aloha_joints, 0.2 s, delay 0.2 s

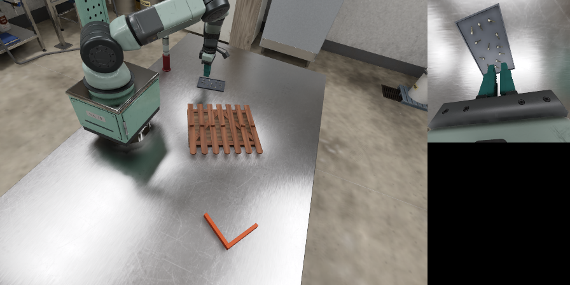R joints -41 66 45 93 119 -48 106, 175 462 76, 0 0 -100, 12 -99 0, 12. Camera 527 -560 773, -16 64 -75, 92 37 12
[-0.713, 1.158, 0.789, 1.629, 2.082, -0.837, 1.846, 0.12]

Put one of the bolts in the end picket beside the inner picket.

[-0.685, 1.180, 0.827, 1.643, 2.030, -0.859, 1.573, 0.12]
